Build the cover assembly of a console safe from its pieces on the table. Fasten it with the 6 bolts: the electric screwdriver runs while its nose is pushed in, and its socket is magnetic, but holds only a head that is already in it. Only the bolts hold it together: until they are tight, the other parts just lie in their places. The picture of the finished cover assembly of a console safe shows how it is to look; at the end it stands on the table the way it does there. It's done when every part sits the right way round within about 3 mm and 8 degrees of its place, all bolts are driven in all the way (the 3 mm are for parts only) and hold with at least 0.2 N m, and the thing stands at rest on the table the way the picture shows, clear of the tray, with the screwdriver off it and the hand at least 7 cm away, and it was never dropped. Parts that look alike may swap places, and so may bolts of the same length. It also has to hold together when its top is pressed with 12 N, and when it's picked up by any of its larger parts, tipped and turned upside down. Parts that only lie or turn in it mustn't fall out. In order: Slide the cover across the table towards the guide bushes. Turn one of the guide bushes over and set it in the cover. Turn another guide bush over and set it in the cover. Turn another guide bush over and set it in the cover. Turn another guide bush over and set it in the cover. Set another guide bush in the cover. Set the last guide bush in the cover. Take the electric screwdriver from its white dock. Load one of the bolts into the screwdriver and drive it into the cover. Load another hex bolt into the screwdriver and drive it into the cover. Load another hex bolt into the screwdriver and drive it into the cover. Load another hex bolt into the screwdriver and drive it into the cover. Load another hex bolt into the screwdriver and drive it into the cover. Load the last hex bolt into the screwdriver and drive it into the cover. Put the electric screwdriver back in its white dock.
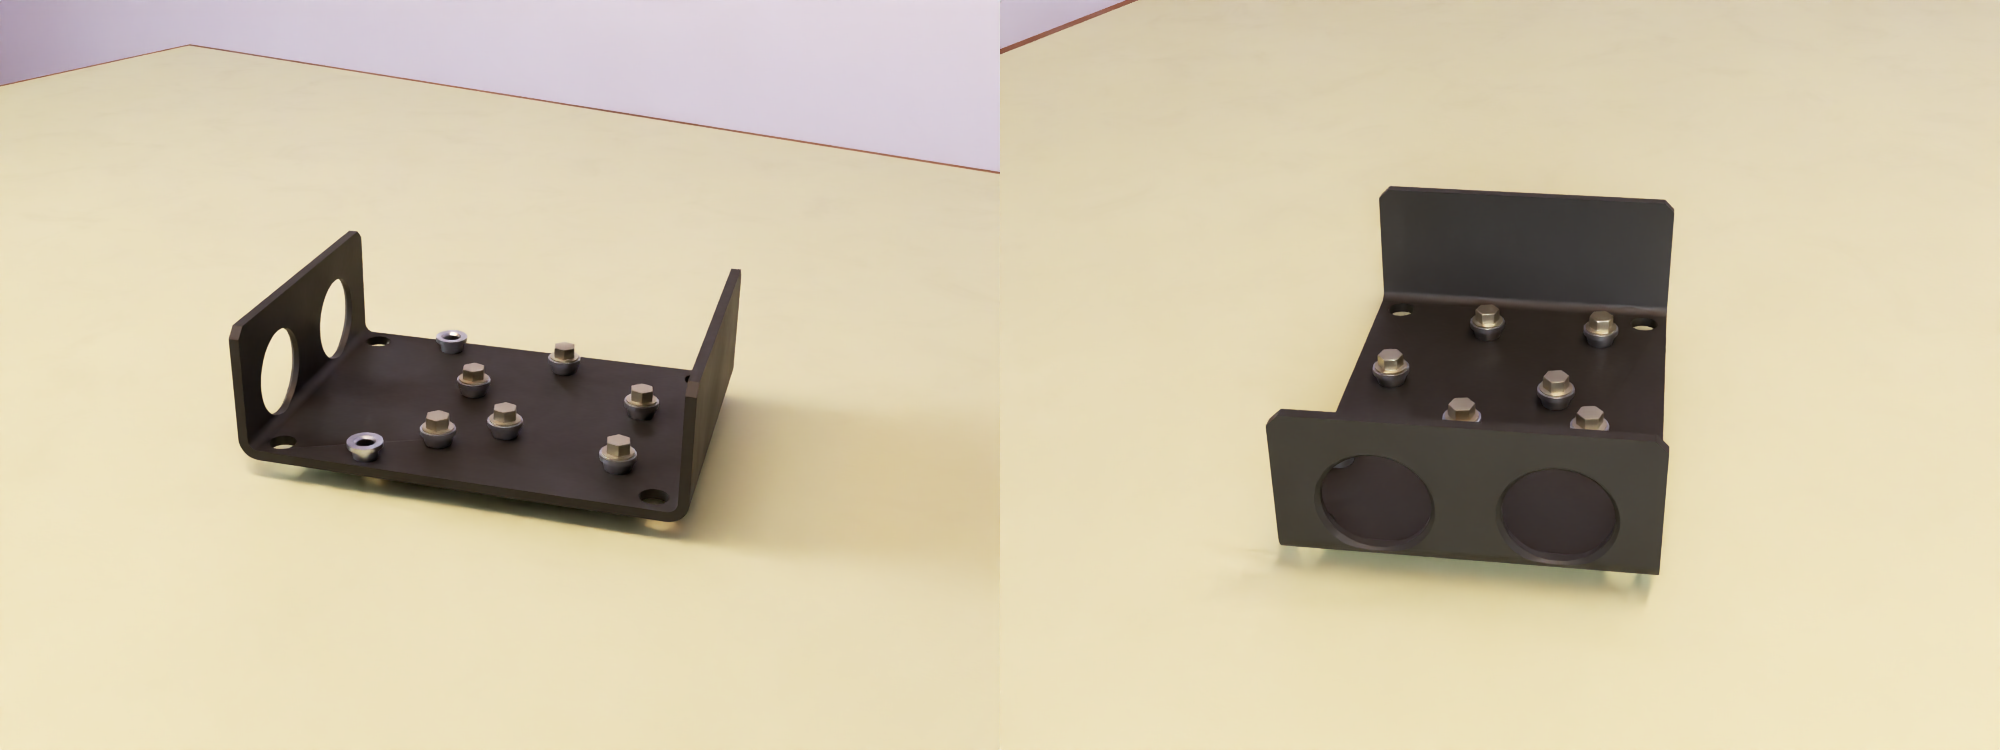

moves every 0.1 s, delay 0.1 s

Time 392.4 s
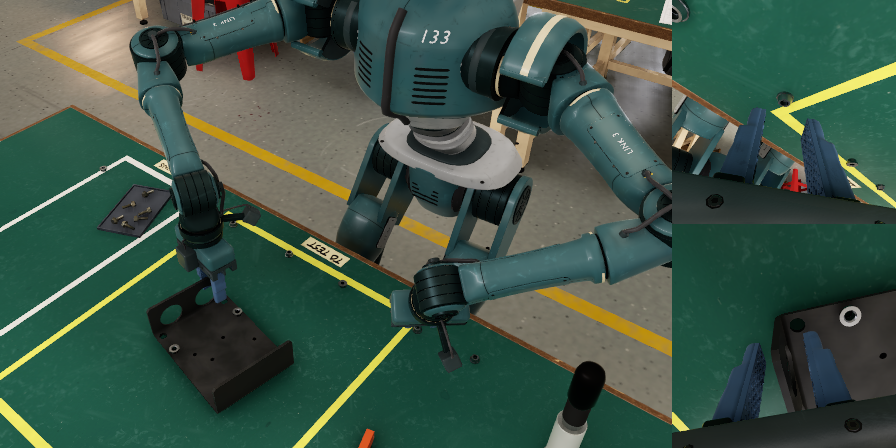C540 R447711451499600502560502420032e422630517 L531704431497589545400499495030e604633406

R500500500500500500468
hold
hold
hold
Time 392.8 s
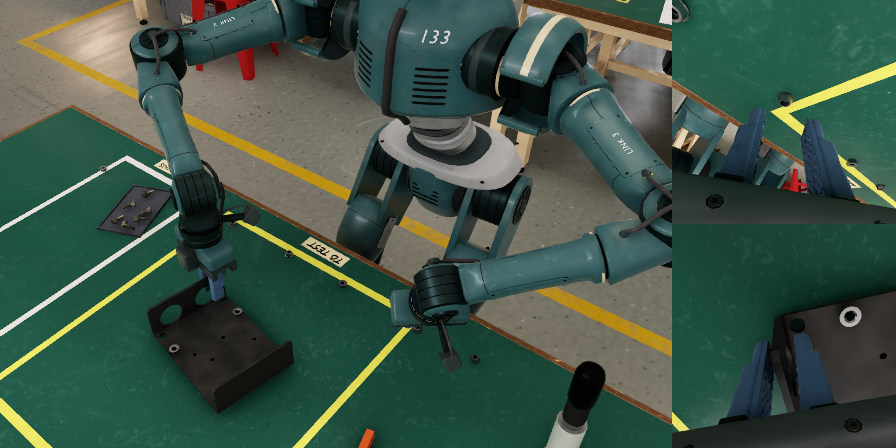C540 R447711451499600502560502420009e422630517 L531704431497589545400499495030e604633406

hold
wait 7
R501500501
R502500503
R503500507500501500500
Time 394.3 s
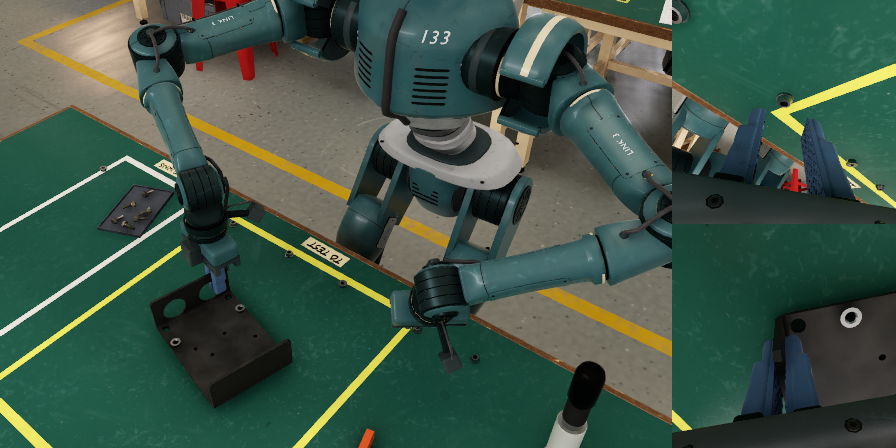C540 R449711456499600501556502417005e420629522 L531704430497589545400499495030e604633406

R510500527501502499500
R509500527501502499500
R510499527501502500500
R511499527501501500500
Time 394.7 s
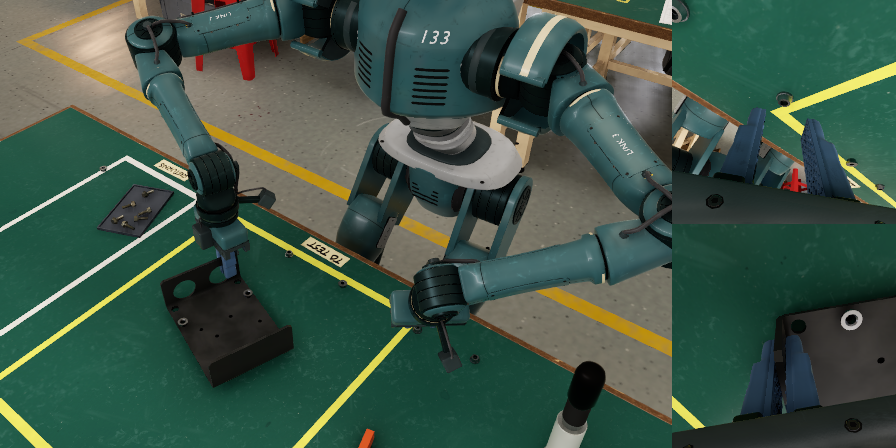C540 R453711466500600502551502414005e418629529 L530704431497589545400499495030e604633406

R511500527501501500500
R509501527500502500500
R508501524501501500500
R508501519501500499500 L500500500
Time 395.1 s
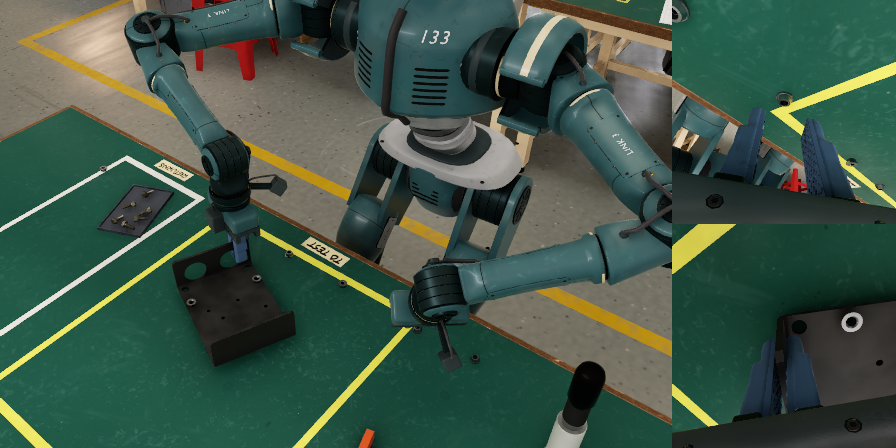C540 R457711475499600502547502412006e416629535 L531704431497589545400499495030e604633406

R507501514501500499500
R505501511e499497504
R504501508 Le499497499
R503501506501499499521
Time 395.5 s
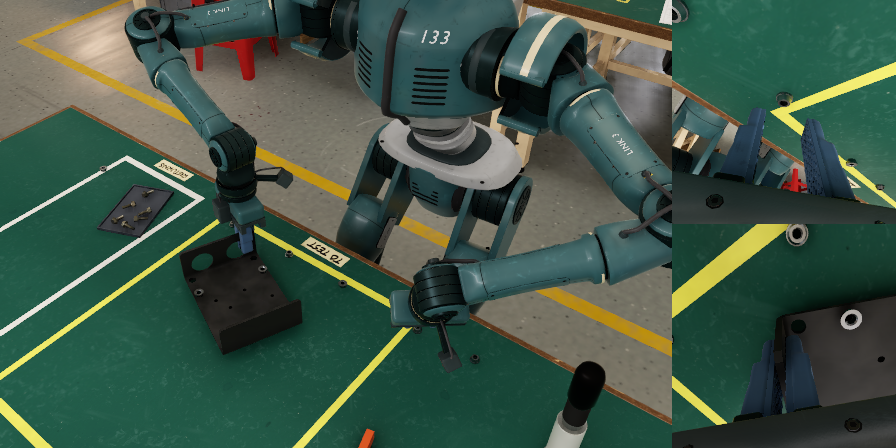C540 R458711479499600501545502411005e416629537 L530704431497589545400499495030e604633406

hold
hold
hold
hold
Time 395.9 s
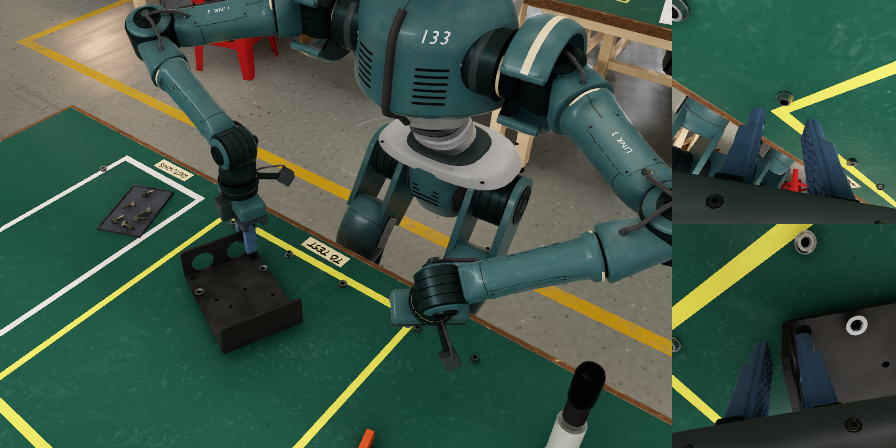C540 R459711481500600502546502411026e416629537 L531704431497589545400499495030e604632405

hold
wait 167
R500499500 L500500500500500500494
R500495500 L500502501
R500490500 L500505503
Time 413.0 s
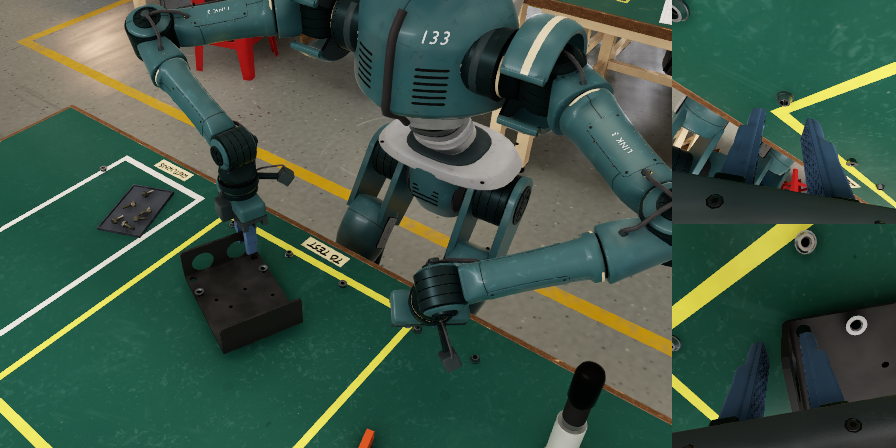C540 R459710481500600502546502411026e416628537 L531705431497589545400499495024e604632405

R499483499 L500509506
R499477499 L501513508
R501471498499500499500 L501515509
R502469496498501497500 L500514508
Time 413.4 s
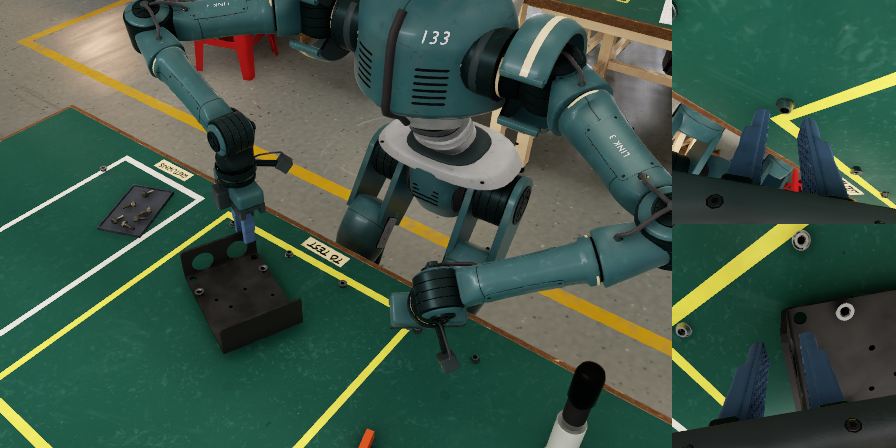C540 R459701480501600502546501411026e415624539 L531710434497589545400499495024e603635406

R503472492495502494500 L500511507
R505476487491504490500 L500508505
R506482481488506485500 L500504504
R507487477486507481500 L500502502
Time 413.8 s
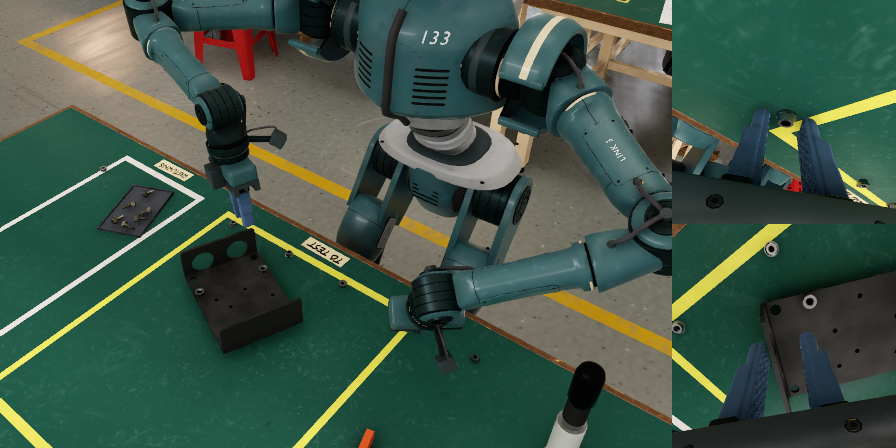C540 R462690474515598489540484410026e415622545 L531713436497589545400499495024e602636406

R507488474484508479500 L500502501
R507487473484509478500e500509519 L500502501500500500492
R506486474484508477500
R506485475485507477500 L500502501500500500480
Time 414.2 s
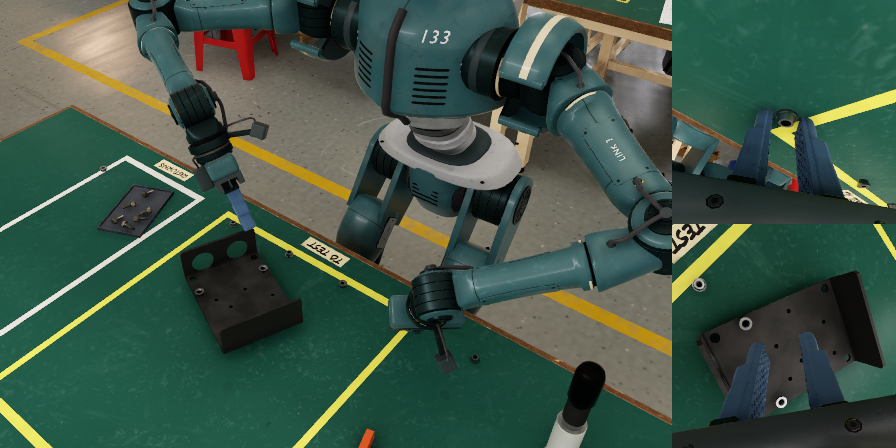C540 R466683461543583464518453414026e415627553 L531713436497590544400499495017e602636406

R506485476486506476500
R506484476486506476500
R506484476486506476500
R506484475486505475500
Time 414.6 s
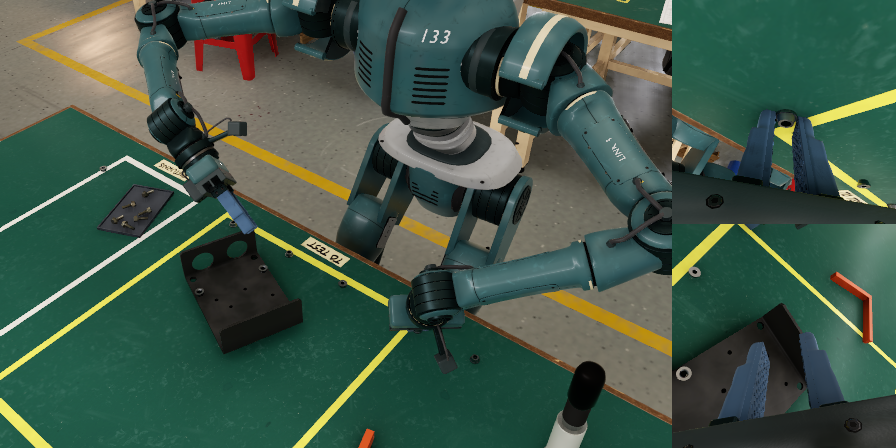C540 R470675450563554444490434425026e416636556 L531713436497590544400499495016e602636406

R506484476487504475500
R506485477488503475500
R504486480489502477500
R503487483490501481500
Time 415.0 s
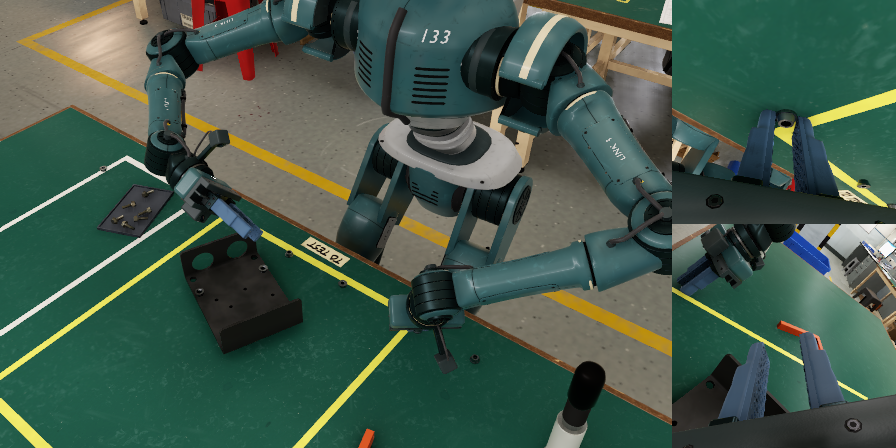C540 R472666440574517435462431438026e420651552 L531713436497590544400499495016e602636406

R502489488493501486500
R501493493495501491500
R501496497
R500499499
